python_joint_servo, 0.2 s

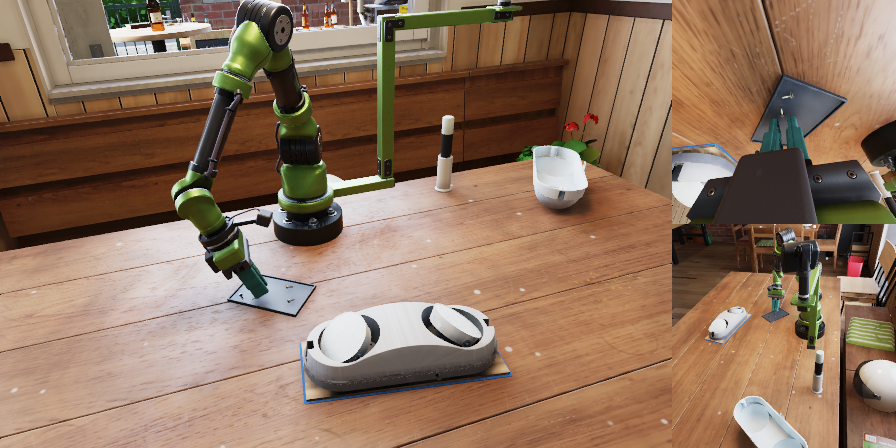R joints 23 27 -27 125 19 62 1, 237 -157 31, 3 38 -92, -100 7 0, 12. Camera 967 -203 556, -84 24 -49, 30 95 -5
arm.servo_j([0.394, 0.473, -0.467, 2.188, 0.329, 1.081, 0.023])
arm.gripper.move(0.012)

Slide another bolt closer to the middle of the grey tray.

arm.servo_j([0.397, 0.493, -0.438, 2.102, 0.153, 1.202, -0.085])
